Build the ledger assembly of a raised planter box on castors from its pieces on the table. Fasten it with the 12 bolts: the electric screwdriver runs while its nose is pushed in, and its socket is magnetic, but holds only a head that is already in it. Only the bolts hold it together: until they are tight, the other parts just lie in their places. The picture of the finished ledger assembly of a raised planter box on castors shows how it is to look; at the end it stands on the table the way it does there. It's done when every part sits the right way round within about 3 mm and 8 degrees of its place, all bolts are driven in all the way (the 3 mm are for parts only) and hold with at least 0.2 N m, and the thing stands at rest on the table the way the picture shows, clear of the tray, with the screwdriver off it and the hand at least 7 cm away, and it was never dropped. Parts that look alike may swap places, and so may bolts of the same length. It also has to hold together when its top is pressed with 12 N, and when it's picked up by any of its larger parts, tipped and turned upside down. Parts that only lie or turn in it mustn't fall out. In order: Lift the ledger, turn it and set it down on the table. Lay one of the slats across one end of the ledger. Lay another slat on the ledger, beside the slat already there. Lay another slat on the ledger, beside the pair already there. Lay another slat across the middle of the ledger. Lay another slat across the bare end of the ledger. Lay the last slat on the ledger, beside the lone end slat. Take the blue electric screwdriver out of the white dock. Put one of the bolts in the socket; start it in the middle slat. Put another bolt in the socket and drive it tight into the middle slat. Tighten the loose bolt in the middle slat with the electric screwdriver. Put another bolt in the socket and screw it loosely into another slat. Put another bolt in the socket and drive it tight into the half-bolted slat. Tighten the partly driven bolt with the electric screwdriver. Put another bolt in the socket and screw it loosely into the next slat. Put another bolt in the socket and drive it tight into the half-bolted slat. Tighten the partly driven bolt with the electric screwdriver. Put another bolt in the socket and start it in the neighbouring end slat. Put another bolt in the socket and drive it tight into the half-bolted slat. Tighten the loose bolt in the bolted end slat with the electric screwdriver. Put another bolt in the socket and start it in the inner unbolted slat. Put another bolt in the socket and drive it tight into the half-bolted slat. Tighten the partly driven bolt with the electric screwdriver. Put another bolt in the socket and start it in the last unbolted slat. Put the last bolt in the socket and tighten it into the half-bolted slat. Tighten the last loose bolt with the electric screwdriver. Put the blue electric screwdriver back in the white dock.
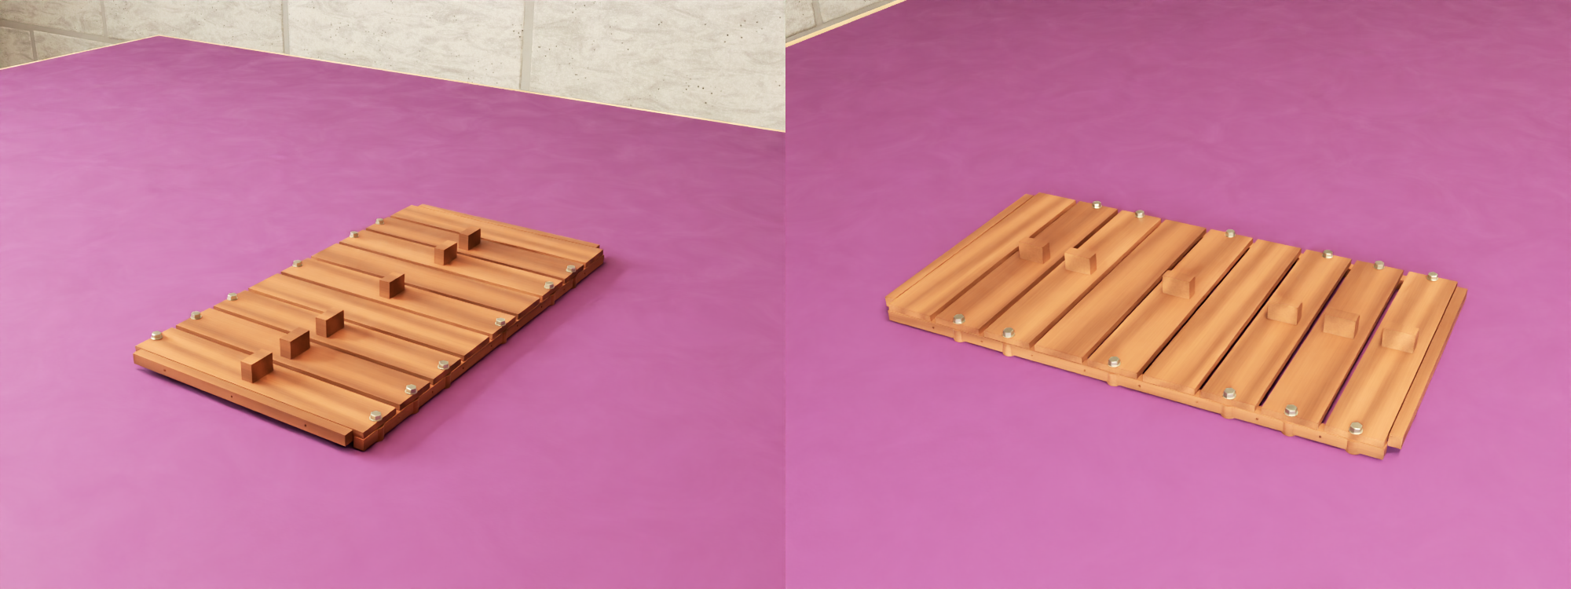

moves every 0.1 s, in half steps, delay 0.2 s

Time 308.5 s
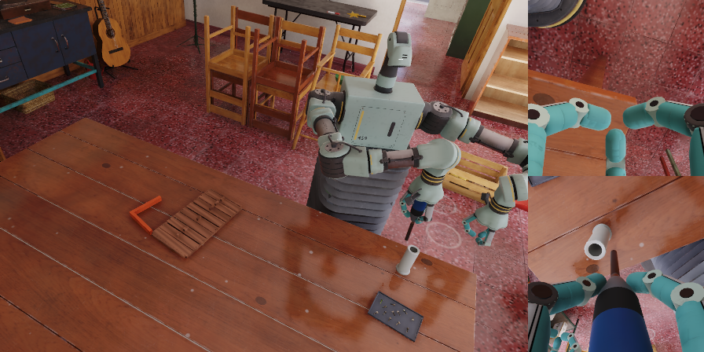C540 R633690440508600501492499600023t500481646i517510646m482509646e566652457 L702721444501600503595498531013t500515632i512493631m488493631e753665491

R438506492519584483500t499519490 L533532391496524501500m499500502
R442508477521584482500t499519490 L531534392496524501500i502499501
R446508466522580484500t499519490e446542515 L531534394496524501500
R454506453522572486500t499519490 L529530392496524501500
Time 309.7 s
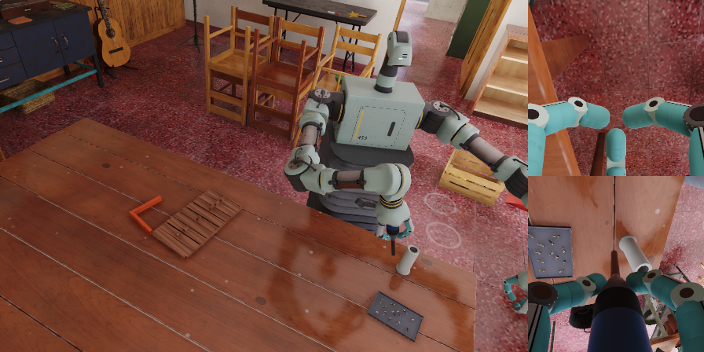C540 R613694423534594507580467551023t500481646i517509646m482509646e545670461 L717737394500600501600500494014t500515633i513492632m487493633e728670465

Rt498519490 L496496503
Rt498519490
Rt498519490
Rt498519490
Rt498519490 B500497494
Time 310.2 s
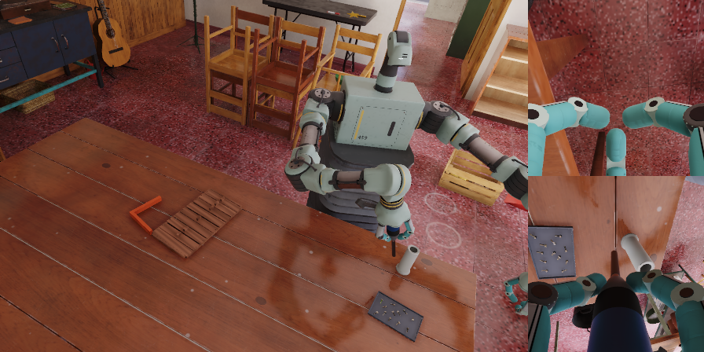C540 R613694423534594507580467549023t500481646i517509646m482509646e545669461 L717737393500600500600500493014t500515633i513492632m487493633e727670464

Rt498519490m530486480 B499490481
Rt498519490 B498481464
Rt498519490 B496472448
Rt498519490 B495465435
Rt498519490 B494461427
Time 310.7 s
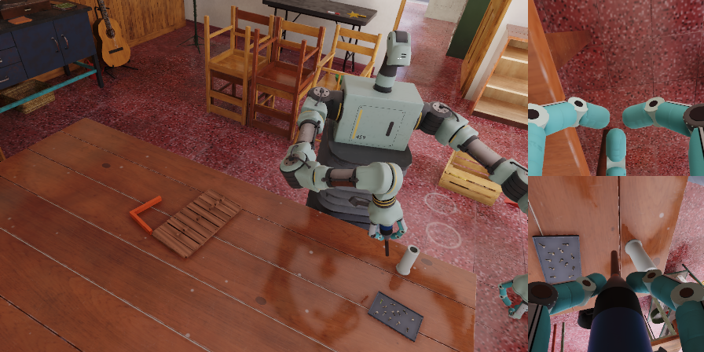C540 R605695424534594506583468546023t500481646i517509646m482509646e537670465 L707738390499600500599501489014t500515633i513492632m487493633e719670460

Rt498519490 B494461425
Rt498519490 B495463428
Rt498519490 B495467436
Rt498519490i470484479 B496473448
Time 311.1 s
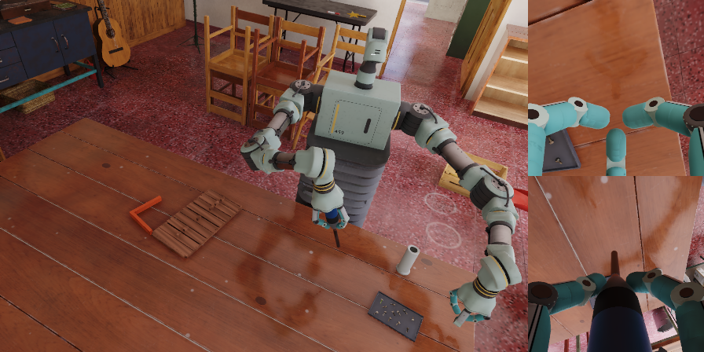C540 R564695434535594499590467529023t500481646i517509646m482509646e507670487 L658737381500600500595500470014t500515633i513492632m487493633e686670447

Rt498519490 B497481465
Rt498519490 B499491483
Rt498519490
Rt498519490
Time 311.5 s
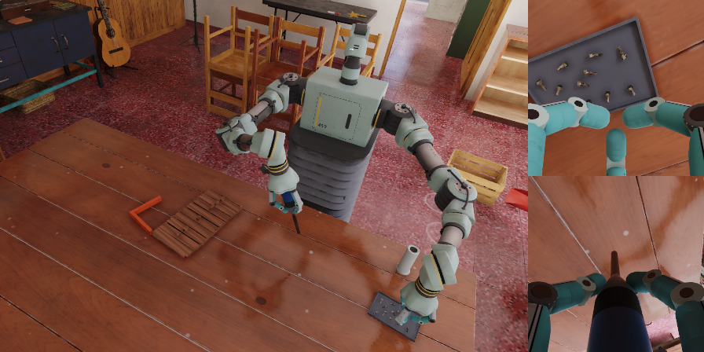C540 R536694447535594493593467516023t500481646i517509646m482509646e488670507 L622737381500600500590500456014t500515633i513492632m487493633e658670442

Rt498519490
Rt498519490
Rt498519490
Rt498519490
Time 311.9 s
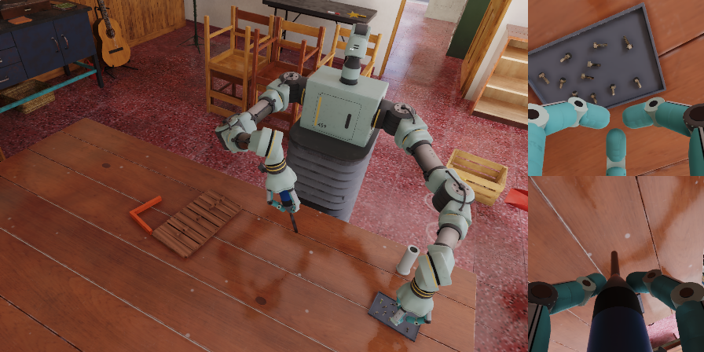C540 R536695447534594494593467515023t500481646i517509646m482509646e488670508 L621738380500600500590501456014t500515633i513492632m487493633e657670442

Rt498519490
Rt498519490m529485481
Rt498519490
Rt498519490
